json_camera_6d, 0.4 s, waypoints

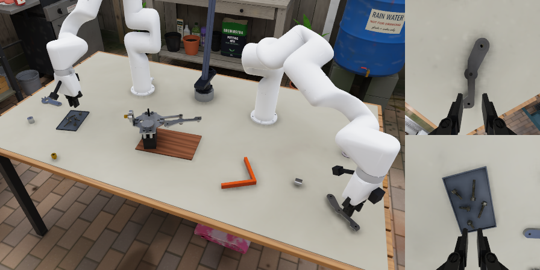R -593 -155 1431, 0 77 64, -93 -24 28, 15. L 484 229 998, 0 77 64, 87 -31 39, 32. Camera 881, 0 -77 -64
{"right": {"position": [-0.593, -0.155, 1.431], "rotation": [-0.368, 0.594, -0.716, -0.930, -0.237, 0.281], "gripper": 0.015}, "left": {"position": [0.484, 0.229, 0.998], "rotation": [-0.498, -0.553, 0.668, 0.867, -0.314, 0.386], "gripper": 0.032}}

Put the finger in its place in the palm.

{"right": {"position": [-0.593, -0.155, 1.431], "rotation": [-0.368, 0.594, -0.716, -0.930, -0.237, 0.281], "gripper": 0.015}, "left": {"position": [0.481, 0.260, 1.024], "rotation": [-0.490, -0.546, 0.680, 0.872, -0.308, 0.381], "gripper": 0.032}}
